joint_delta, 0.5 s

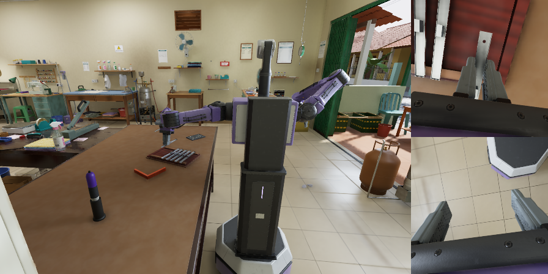R joints 155 44 12 112 -13 -100 55, 372 -330 177, -43 0 -90, 0 100 0, 94. L joints 95 125 78 110 40 114 107, 199 627 72, -20 7 -98, 35 94 0, 16. Torso joints 682. Base. Camera -1108 209 581, 94 10 -33, 10 -99 0

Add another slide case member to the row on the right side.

R492497504493502500498500 L501493498498500502503485 B404500501
